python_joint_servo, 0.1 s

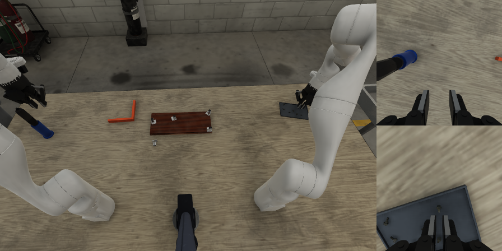R joints -23 50 21 84 -21 50 19, 511 -642 44, 0 0 -100, -53 -85 0, 8. L joints -46 20 -16 96 5 62 16, 423 568 243, 5 1 -100, 22 -98 0, 26. Camera -90 -4 813, 55 -3 -84, -5 -100 0
right.servo_j([-0.402, 0.867, 0.365, 1.468, -0.364, 0.878, 0.325])
right.gripper.move(0.008)
left.servo_j([-0.803, 0.341, -0.281, 1.680, 0.088, 1.081, 0.278])
left.gripper.move(0.026)

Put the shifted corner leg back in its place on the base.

right.gripper.move(0.009)
left.servo_j([-0.712, 0.317, -0.297, 1.778, 0.093, 1.019, 0.160])
